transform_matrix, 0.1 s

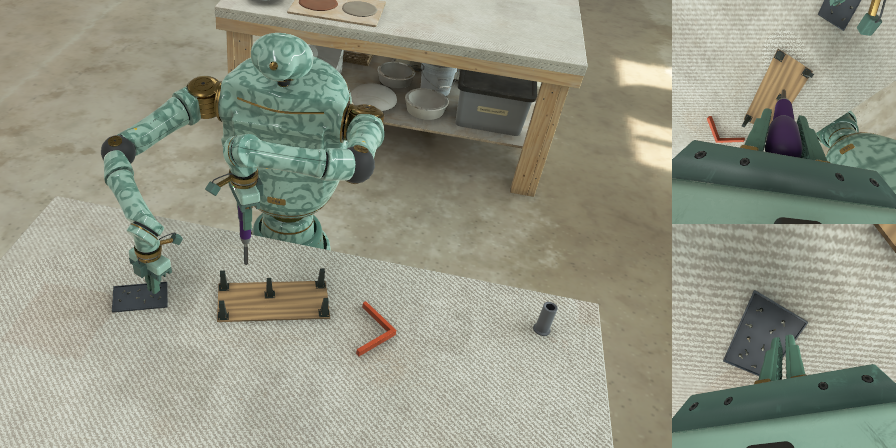R 582 -226 57, 0 0 -100, 39 92 0, 7. L 520 17 308, 0 0 -100, -82 -57 0, 35. Base. Camera 1794 445 1441, -75 -12 -65, -21 98 7
right matrix: -0.920 0.392 0.003 0.582 0.392 0.920 -0.003 -0.226 -0.004 -0.001 -1.000 0.057; gripper: 0.007
left matrix: 0.572 -0.820 -0.004 0.520 -0.820 -0.572 -0.002 0.017 0.000 0.004 -1.000 0.308; gripper: 0.035
base: 0.000 0.000 0.000

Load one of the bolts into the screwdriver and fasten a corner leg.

right matrix: -0.924 0.382 0.002 0.581 0.382 0.924 -0.002 -0.224 -0.003 -0.001 -1.000 0.058; gripper: 0.008
left matrix: 0.572 -0.820 -0.004 0.520 -0.820 -0.572 -0.002 0.017 0.000 0.004 -1.000 0.309; gripper: 0.025
